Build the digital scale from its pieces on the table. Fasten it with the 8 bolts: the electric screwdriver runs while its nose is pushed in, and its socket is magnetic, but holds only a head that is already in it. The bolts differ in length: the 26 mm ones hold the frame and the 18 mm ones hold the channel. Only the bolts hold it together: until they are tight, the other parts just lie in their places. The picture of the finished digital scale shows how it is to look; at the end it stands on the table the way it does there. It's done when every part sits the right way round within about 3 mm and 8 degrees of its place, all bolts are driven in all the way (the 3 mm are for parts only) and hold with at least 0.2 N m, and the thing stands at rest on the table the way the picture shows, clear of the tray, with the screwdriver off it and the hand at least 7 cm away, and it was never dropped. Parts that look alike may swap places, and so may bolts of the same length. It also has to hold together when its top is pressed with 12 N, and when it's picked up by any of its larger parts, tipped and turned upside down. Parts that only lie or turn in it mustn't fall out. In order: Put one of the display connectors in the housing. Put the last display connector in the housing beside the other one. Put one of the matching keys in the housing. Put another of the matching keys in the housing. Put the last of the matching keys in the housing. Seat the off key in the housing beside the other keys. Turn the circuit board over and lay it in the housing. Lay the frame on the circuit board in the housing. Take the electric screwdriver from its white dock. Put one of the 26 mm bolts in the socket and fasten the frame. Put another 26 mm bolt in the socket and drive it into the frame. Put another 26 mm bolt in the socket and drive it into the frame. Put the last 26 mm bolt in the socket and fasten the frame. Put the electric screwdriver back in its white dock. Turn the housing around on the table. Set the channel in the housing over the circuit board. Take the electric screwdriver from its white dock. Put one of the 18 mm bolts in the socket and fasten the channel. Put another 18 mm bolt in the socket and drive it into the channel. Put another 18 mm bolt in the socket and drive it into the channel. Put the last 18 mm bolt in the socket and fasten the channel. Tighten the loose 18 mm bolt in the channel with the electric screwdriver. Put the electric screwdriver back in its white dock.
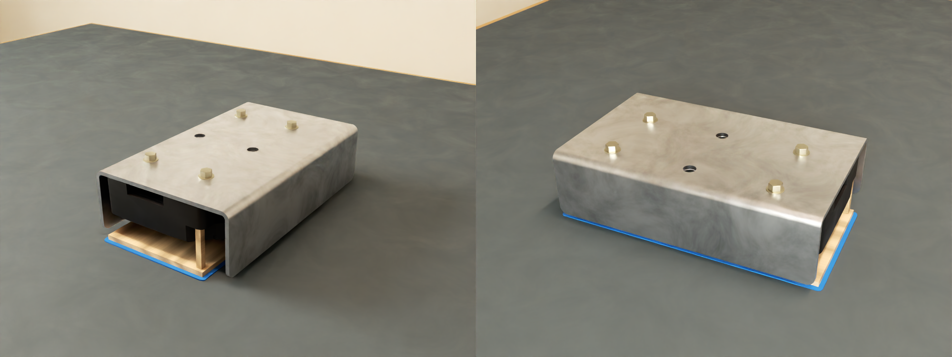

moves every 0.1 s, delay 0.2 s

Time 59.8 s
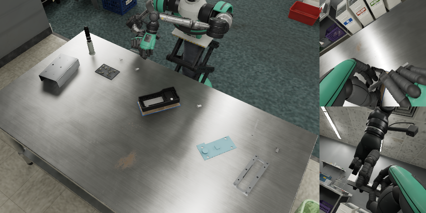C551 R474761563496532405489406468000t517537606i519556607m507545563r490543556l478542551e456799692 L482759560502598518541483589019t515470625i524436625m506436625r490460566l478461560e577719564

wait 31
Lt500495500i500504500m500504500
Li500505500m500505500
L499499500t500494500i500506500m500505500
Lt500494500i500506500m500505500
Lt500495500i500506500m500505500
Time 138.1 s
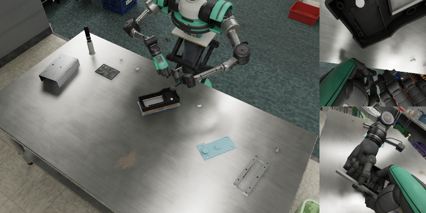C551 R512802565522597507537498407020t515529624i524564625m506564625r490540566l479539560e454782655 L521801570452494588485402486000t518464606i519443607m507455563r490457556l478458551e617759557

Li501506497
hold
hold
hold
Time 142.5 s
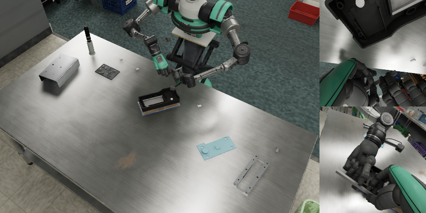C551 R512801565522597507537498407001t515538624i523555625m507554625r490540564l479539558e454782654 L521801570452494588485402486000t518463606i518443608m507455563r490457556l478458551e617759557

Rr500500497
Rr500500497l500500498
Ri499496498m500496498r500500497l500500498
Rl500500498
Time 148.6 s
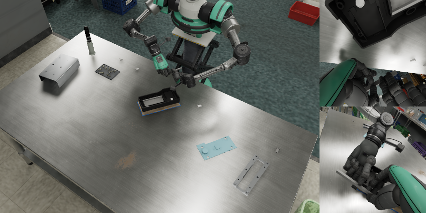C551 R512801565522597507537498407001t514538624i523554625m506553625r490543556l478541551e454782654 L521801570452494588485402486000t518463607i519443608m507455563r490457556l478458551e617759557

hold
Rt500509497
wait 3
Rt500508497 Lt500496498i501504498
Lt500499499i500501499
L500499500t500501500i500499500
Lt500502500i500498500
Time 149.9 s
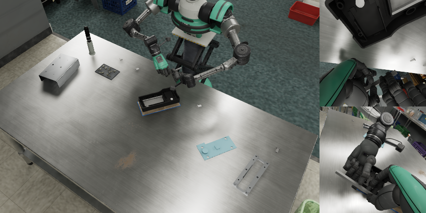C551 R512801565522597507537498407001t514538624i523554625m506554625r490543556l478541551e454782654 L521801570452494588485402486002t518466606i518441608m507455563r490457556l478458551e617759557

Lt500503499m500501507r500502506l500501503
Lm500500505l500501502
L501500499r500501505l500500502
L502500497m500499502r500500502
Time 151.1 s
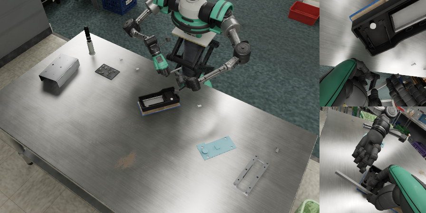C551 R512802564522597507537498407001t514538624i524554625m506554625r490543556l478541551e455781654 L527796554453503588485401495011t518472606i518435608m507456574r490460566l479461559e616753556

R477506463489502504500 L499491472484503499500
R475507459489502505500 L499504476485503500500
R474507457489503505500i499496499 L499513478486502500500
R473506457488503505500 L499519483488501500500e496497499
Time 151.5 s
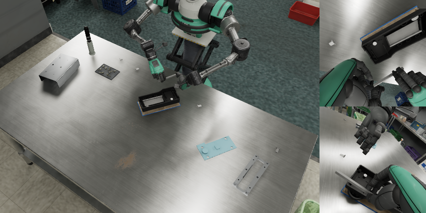C551 R503804549517598494535488407001t514538624i524554625m506554625r490543556l478541551e457781650 L527789540457525587483403520011t518472606i518435608m507456574r490460566l479461560e612748555

R472507457488503505500 L500521488489501499500
R472509459488503505500e511496484 L500520490491501499500
R476511463489503504500 L500517492493501500500
R484516477493502503500 L500512494495500500500
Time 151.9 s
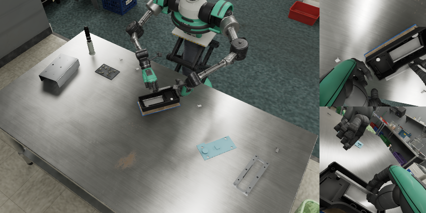C551 R491807530510597477533475409001t514538624i524554626m506554625r490543556l478541551e462780643 L527798532459540582483408537011t518472606i518435608m507456574r490460566l479461560e610748555

R493518491496501502500 L501508497496500500500
R498512498
hold
L500499500
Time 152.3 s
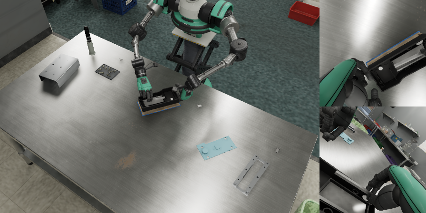C551 R485814521507595469532469411001t514538624i524554626m506554625r490543556l478541551e466781640 L527803530460546579484411543011t518472606i518435608m507456574r490460566l479461560e610749555

hold
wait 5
Rt501508498
hold
hold
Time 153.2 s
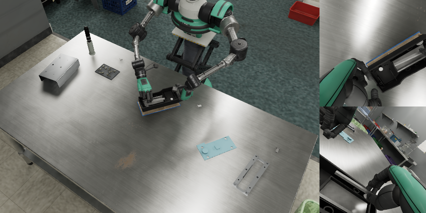C551 R485814521506595469532468411001t514538624i524554626m506554625r490543556l478541551e466781641 L527803530460546579484411543011t518472606i518435608m507456574r490460566l479461560e610749555

hold
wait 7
Ri499496498
hold
hold
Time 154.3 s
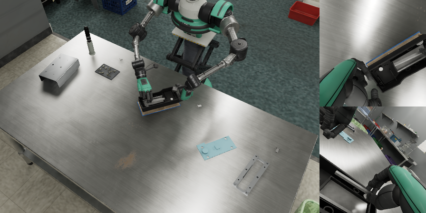C551 R485814521506595469532468411001t515538624i524554626m506554625r490543556l478541551e466781641 L527803530460546579484411543011t518472606i518435608m507456574r490460566l479461560e610749555

hold
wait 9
Rt502509497
hold
hold
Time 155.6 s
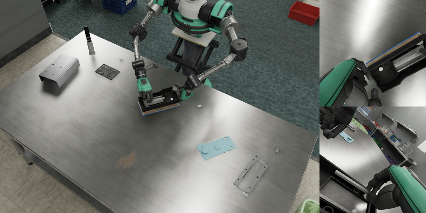C551 R485814521506595469532468411001t515538624i524554625m506554625r490543556l478541551e466781641 L527803530460546579484411543011t518472606i518435608m507456574r490460566l479461560e610749555

Rt501508497
hold
hold
hold
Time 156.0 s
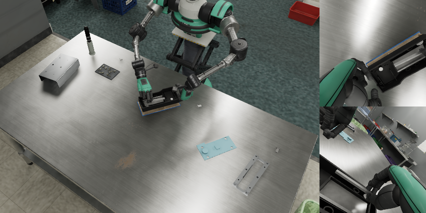C551 R485814521506595469532468411001t515538624i524554625m506554625r490543556l478541551e466781641 L527803530460546579484411543011t518472606i518435608m507456574r490460566l479461560e610749555

hold
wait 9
R499504500499499499500
R499509500498499498500
R499511500
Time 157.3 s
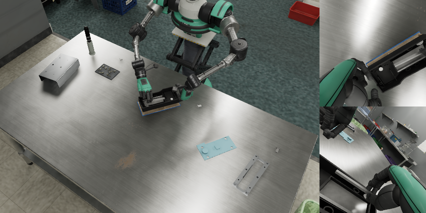C551 R485815521507595468532468411001t515538624i524554625m506554625r490543556l478541551e466781641 L527803530460546579484411543011t518472606i518435608m507456574r490460566l479461560e610749555

R500509500499499500500
R501506500
R501503500499500501500
R501501500499499502500
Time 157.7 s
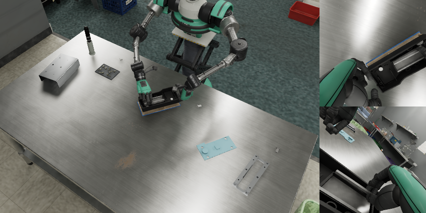C551 R485819521508594467533466412001t515538624i524554625m506554625r490543556l478541551e467783641 L527803530460546579484411543011t518472606i518435608m507456574r490460566l479461560e610749555

hold
R500500500500498501500
R500500501500498501500
R500500501500498501500
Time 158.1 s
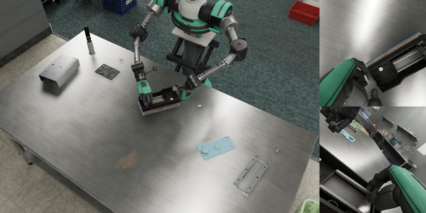C551 R485819521507594466535466413001t515538624i524554625m506554625r490543556l478541551e467783641 L527803530460546579484411543011t518472606i518435608m507456574r490460566l479461560e610749555

R500500500500498501500
Rt500508498
R501500501499501500500
R501501501500502500500
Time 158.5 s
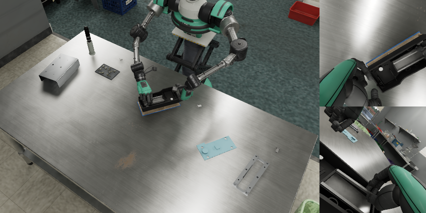C551 R485820521506594466538466414001t515538624i524554625m506554625r490543556l478541551e467783641 L527803530460546579484411543011t518472606i518435608m507456574r490460566l479461560e610749555

R501501501501502499500t501509497
R501501500
R501502500500500498500
R501501500500499498500
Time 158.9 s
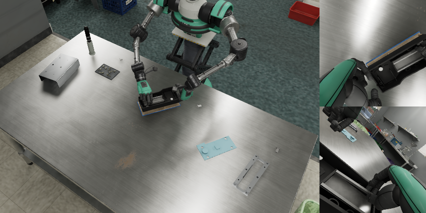C551 R485820521506594466535466413001t514538624i524554625m506554625r490543556l478541551e467783641 L527803530460546579484411543011t518472606i518435608m507456574r490460566l479461560e610749555

R501501500501499498500
R500501501501500498500
R500501501501501498500
hold
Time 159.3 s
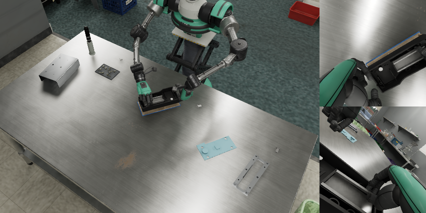C551 R485821521510594467535466413001t514538624i524554625m506554625r490543556l478541551e468783641 L527803530460546579484411543011t518472606i518435608m507456574r490460566l479461560e610749555

R501500502500501500500
R501500502500502500500
hold
hold
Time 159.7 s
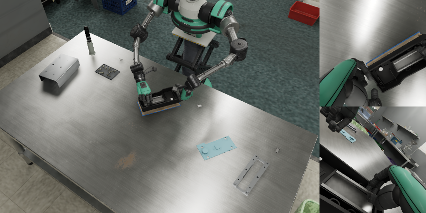C551 R485821521510594467532466412001t514538624i524554625m506554625r490543556l478541551e467784641 L527803530460546579484411543011t518472606i518435608m507456574r490460566l479461560e610749555

R501501500500499499500t502508497
hold
hold
hold
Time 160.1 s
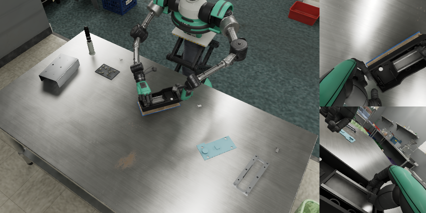C551 R485821521511594467533465412001t514538624i524554625m506554625r490543556l478541551e468784641 L527803530460546579484411543011t518472606i518435608m507456574r490460566l479461560e610749555

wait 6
Rt503509498
hold
hold
hold
hold
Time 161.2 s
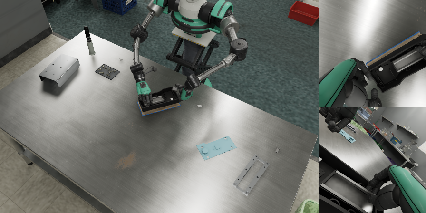C551 R485821521511594467533465412001t514538624i524554625m506554625r490543556l478541551e468784641 L527803530460546579484411543011t518472606i518435608m507456574r490460566l479461560e610749555

hold
hold
hold
hold
hold
hold
hold
hold
hold
hold
hold
Ri499497499
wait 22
R501499501
R501496501
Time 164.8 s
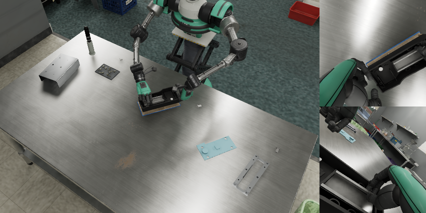C551 R485821521511594467533465412001t515538624i524554625m506554625r490543556l478541551e468784641 L527803530460546579484411543011t518472606i518435608m507456574r490460566l479461560e610749555

R501492500
R501488500501501501500
R501487500501502502500t502509497
R501487500501502503500
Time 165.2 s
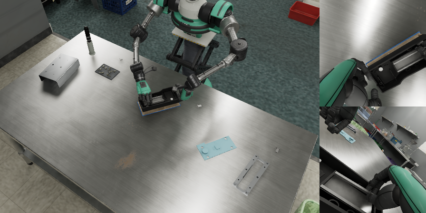C551 R485819521511594467533466412001t515538624i524554625m506554625r490543556l478541551e467783641 L527803530460546579484411543011t518472606i518435608m507456574r490460566l479461560e610749555

R500491500
R500495500
hold
hold
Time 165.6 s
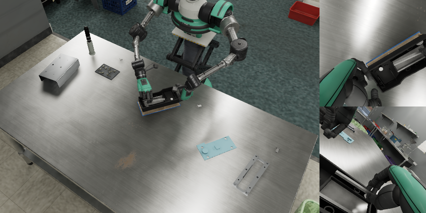C551 R485814521507595468532468411001t515538624i524554625m506554625r490543556l478541551e466781641 L527803530460546579484411543011t518472606i518435608m507456574r490460566l479461560e610749555

hold
hold
hold
hold
Rt501509497
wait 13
Rt500509497
hold
hold
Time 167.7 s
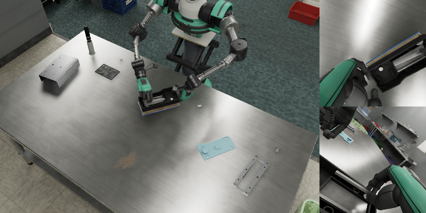C551 R485814521507595468532468411001t515538624i524554625m506554625r490543556l478541551e466781641 L527803530460546579484411543011t518472606i518435608m507456574r490460566l479461560e610749555

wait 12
Rt501509497
hold
hold
hold
hold
hold
hold
hold
hold
hold
hold
R499504500500499498500
R499510500499498495500
R499511500498499496500
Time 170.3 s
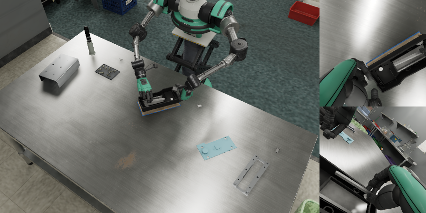C551 R485815521508595469532468411001t515538624i524554625m506554625r490543556l478541551e466781640 L527803530460546579484411543011t518472606i518435608m507456574r490460566l479461560e610749555

R500509500498500498500
R501505500
R501502500499499501500
R500501500
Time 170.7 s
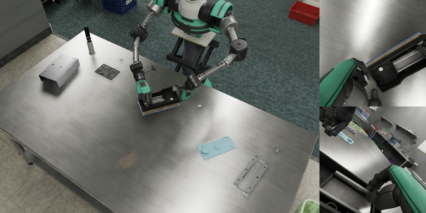C551 R485819521512593467531464412001t515538624i524554625m506554625r490543556l478541551e467784641 L527803530460546579484411543011t518472606i518435608m507456574r490460566l479461560e610749555

R500501500500499501500
R500501501500498502500
hold
R500500501500498501500
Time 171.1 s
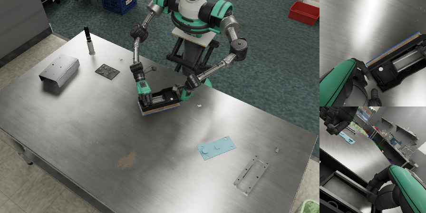C551 R485819521511593466534465413001t515538624i524554625m506554625r490543556l478541551e468784641 L527803530460546579484411543011t518472606i518435608m507456574r490460566l479461560e610749555

R500500501499497501500
R500500500499499501500e497498500
R500501501
R501500501500502499500
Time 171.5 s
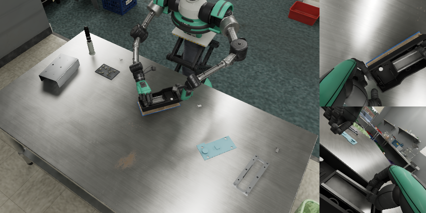C551 R485820521510593466537464414001t515538624i524555625m506554625r490543556l478541551e467783641 L527803530460546579484411543011t518472606i518435608m507456574r490460566l479461560e610749555

hold
R501501500501501499500
R500502499501500498500
R500502499501500497500
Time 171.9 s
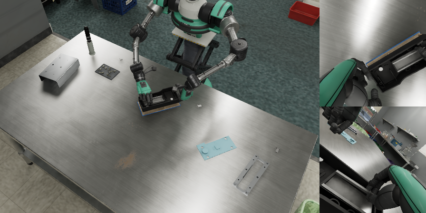C551 R485820521511593466535464413001t515538624i524554625m506554625r490543556l478541551e467783641 L527803530460546579484411543011t518472606i518435608m507456574r490460566l479461560e610749555

R500501500
R500501501501500499500
R499501501500501499500
R500500501500501499500
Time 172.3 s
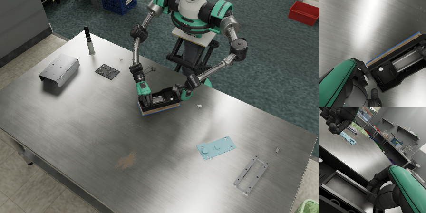C551 R485821521514594467534465413001t515539624i524554625m506554626r490543556l478541551e468783641 L527803530460546579484411543011t518472606i518435608m507456574r490460566l479461560e610749555

R500500501500501499500
R500500501
R500501501500501500500
Rt501508497
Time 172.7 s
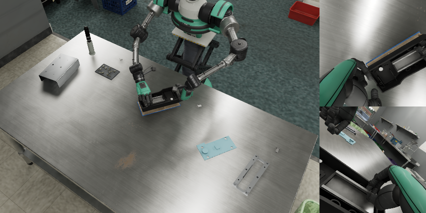C551 R485821521515593467532464412001t515539624i524555625m506554626r490543556l478541551e467784641 L527803530460546579484411543011t518472606i518435608m507456574r490460566l479461560e610749555

hold
R500501500501499499500m500494497
hold
Rm500495498
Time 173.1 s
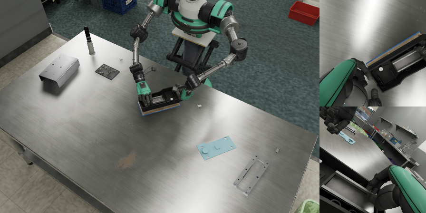C551 R485821521515593467532464412001t515539624i524555625m506554626r490543556l478541551e467784641 L527803530460546579484411543011t518472606i518435608m507456574r490460566l479461560e610749555

hold
Rm499495498
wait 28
Rt502508498
hold
hold
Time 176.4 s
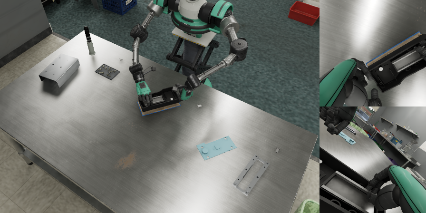C551 R485821521515593468532464412001t514539624i524554625m506554626r490543556l478541551e468784641 L527803530460546579484411543011t518472606i518435608m507456574r490460566l479461560e610749555

hold
Rm500494497
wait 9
Rt501506498i500497499m499495498
Rt500502499i500499499m500498499
Rt500499500i500501500m500501500
Rt500499500
Rt500499500i500502500m500502500
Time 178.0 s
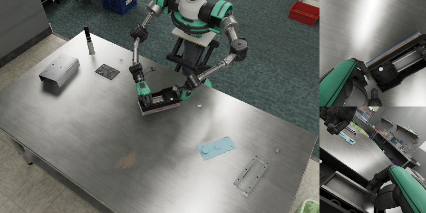C551 R485821521515593468532464412003t515537624i524555625m507555625r490543556l478541551e468784641 L527803530460546579484411543011t518472606i518435608m507456574r490460566l479461560e610749555

Rt500498500i500503500m500503500
hold
Rm500503501
hold
Rm500503501
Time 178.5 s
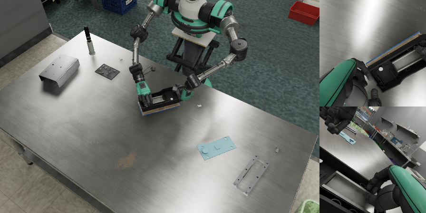C551 R485821521515593468532465412007t515535624i524558625m506557625r490543556l478541551e468784641 L527803530460546579484411543011t518472606i518435608m507456574r490460566l479461560e610749555

hold
hold
Rm501502501
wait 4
R500498500
R500494500
R500489499m500502500
R500485500m499500499r500499504l500499503
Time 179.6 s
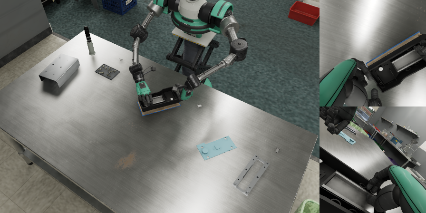C551 R485821521515593468532464412009t515535624i524558625m507559626r490543556l478541551e467784641 L527803530460546579484411543011t518472606i518435608m507456574r490460566l479461560e610749555

R500482500r500499503
R500483501r500498506l501498506
R500487501r500499504l500499504
Rl500500502
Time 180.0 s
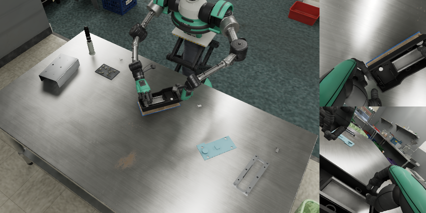C551 R485814521515593468532464412009t515535624i524558625m506559625r490542559l478540553e466781641 L527803530460546579484411543011t518472606i518435608m507456574r490460566l479461560e610749555

Rr500500502l500500502
Rr500500502
R500499500r500500502
Rr500500502l501500502
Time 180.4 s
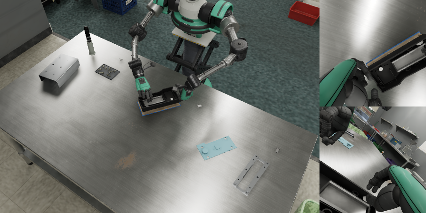C551 R485812521515593468532464412009t515535624i524558625m506559625r490541564l478539558e465781641 L527803530460546579484411543011t518472606i518435608m507456574r490460566l479461560e610749555

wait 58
Rt500499500i499502500m500499500
Rt500490502i499513503m499493494
Rt500474503i499529503m499483478
Rt500462500i494538499m500485462
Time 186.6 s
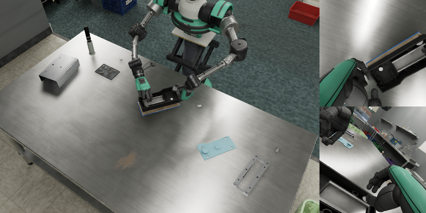C551 R485812521515593468532465412012t515532625i523563626m506557623r490541566l479539560e465781641 L527803530460546579484411543011t518472606i518435608m507456574r490460566l479461560e610749555

Rt500464496i494532495m501492462
Rt501477496i494518496m501501474
Ri497507498
Ri498502499
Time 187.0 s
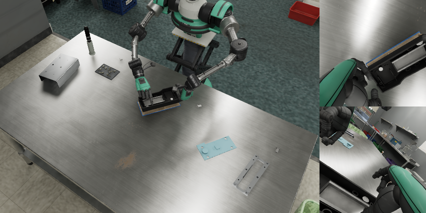C551 R485812521515593468532464412067t515491624i517604624m506542579r490541566l479539560e465781641 L527803530460546579484411543011t518472606i518435608m507456574r490460566l479461560e610749555

hold
hold
hold
Rt500508501i500497500 L502500500499500499500
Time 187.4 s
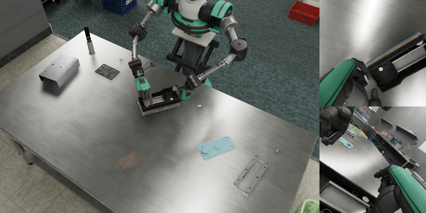C551 R485812521515593468532464412070t515488623i515601625m506543575r490541566l479539560e465781641 L527803530460546579484411543011t518472606i518435608m507456574r490460566l479461560e610749555

Rt500514501i500492500 L510502499494501497500
Rt500515500i500491500 L521503498488502495500
Rt500512494i500493498 L531504496483502493500
Rt500512487i500492490 L537505495479502491500
Rt500511484i500488482 L538506496477503490500
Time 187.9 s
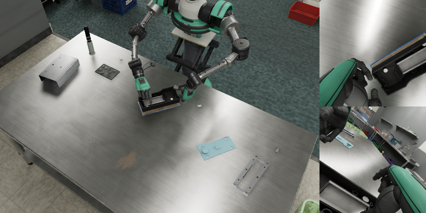C551 R485812521515593468532464412050t516503624i516591626m506543575r490541566l479539560e465781641 L534805529464558573480418554011t518472606i518435608m507456574r490460566l479461560e618747556

Rt501510488i501490484 L535508497476503489500
Rt501511494i501490492 L530510499476503490500e525494510
Rt500502500i500500501m500500499e499499501 L526511502476503490500t499502500i499498500
Rt500508498i501492497m500500497r500500498l500500498 L523513505476503490500
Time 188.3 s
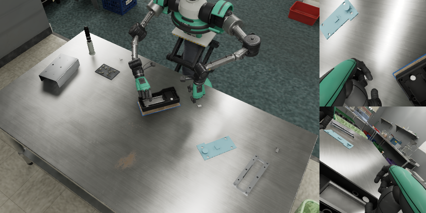C551 R485812521515593468532464412028t516517607i516577608m506543575r490541566l479539560e465781641 L550809526478584549471446579011t518472606i518435608m507456574r490460566l479461560e632744561

Rt501514495i503485493m500500497r500500497l500500497 L520513506476503491500i500498500
Rt502519493i504481491m500500497r500500497 L518518506477502491500
Rt502515495i502487496m500500497r500500497l501500497 L514519504479502493500
Rt500490503i498509505m500500502r500500502l500500502 L508520502486502495500
